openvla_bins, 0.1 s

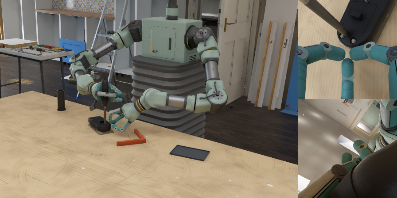R -145 -11 1729, 69 24 -68, 72 -17 67, 26, tips 0 27 135, 12 12 155, -16 8 156. L -172 117 1806, -81 52 29, 18 -25 95, 8, tips 0 12 133, 10 -6 132, -10 -6 133. Base. Camera 689, 3 -96 -29

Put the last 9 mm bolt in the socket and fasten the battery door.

127 128 128 128 128 128 44 128 128 128 129 129 128 130 127 127 128 128 128 128 128 128 15 128 128 128 128 128 128 128 128 128 128 128 128
